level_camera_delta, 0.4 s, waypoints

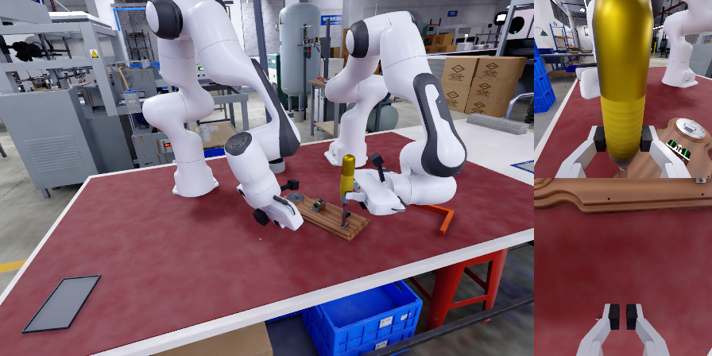R 9 456 639, 31 93 19, 64 -5 -77, 7. L 203 375 658, -100 -4 -1, -1 0 100, 33. Camera 519, -2 44 90, 100 6 0

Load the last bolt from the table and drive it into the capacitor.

R429490479476489534501 L500499500500500500467
